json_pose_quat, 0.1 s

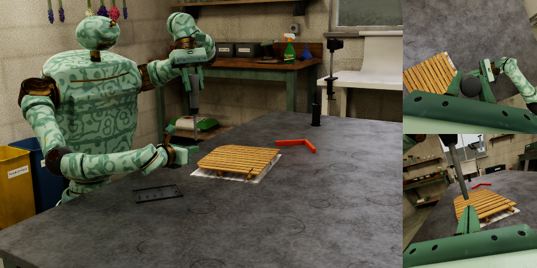R 609 47 877, -9 99 -11, 100 9 0, 2. L 615 55 1082, 39 -15 -91, -35 -94 0, 34. Base. Camera 1631 -921 1314, -69 68 -26, 71 71 -4
{"right": {"position": [0.609, 0.047, 0.877], "rotation": [0.492, -0.504, -0.551, -0.448], "gripper": 0.002}, "left": {"position": [0.615, 0.055, 1.082], "rotation": [0.039, 0.961, -0.175, 0.211], "gripper": 0.034}, "base": [0.000, 0.000, 0.000]}

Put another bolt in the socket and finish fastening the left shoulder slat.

{"right": {"position": [0.608, 0.048, 0.885], "rotation": [0.492, -0.503, -0.551, -0.449], "gripper": 0.000}, "left": {"position": [0.614, 0.055, 1.083], "gripper": 0.024}}
